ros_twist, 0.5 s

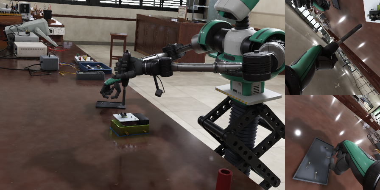R 578 -323 21, 5 3 -100, 90 -43 3, 2, tips 18 35 107, 18 59 108, 6 44 74, -10 41 66, -21 39 60. L 699 64 248, 99 -8 -9, 9 99 14, 0, tips 35 -64 103, 20 -39 66, 5 -38 66, -9 -34 61, -22 -33 58. Base. Camera 1105 1400 540, -37 -89 -26, -93 36 8

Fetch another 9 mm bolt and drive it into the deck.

right_twist: {linear: {x: 0.003, y: 0.008, z: -0.009}, angular: {x: 0.00, y: 0.00, z: 0.02}}
right_gripper: {position: 0.002}
right_thumb: {thumb_x: 0.000, thumb_y: 0.000, thumb_z: 0.000}
right_index: {index_x: 0.000, index_y: 0.000, index_z: 0.000}
right_middle: {middle_x: 0.000, middle_y: 0.000, middle_z: 0.000}
right_ring: {ring_x: 0.000, ring_y: 0.000, ring_z: 0.000}
right_little: {little_x: 0.000, little_y: 0.000, little_z: 0.000}
left_twist: {linear: {x: 0.000, y: 0.000, z: 0.000}, angular: {x: 0.00, y: 0.00, z: 0.00}}
left_gripper: {position: 0.000}
left_thumb: {thumb_x: 0.000, thumb_y: 0.000, thumb_z: 0.000}
left_index: {index_x: 0.000, index_y: 0.000, index_z: 0.000}
left_middle: {middle_x: 0.000, middle_y: 0.000, middle_z: 0.000}
left_ring: {ring_x: 0.000, ring_y: 0.000, ring_z: 0.000}
left_little: {little_x: 0.002, little_y: 0.002, little_z: 0.000}
cmd_vel: {linear: {x: 0.000, y: 0.000}, angular: {z: 0.000}}
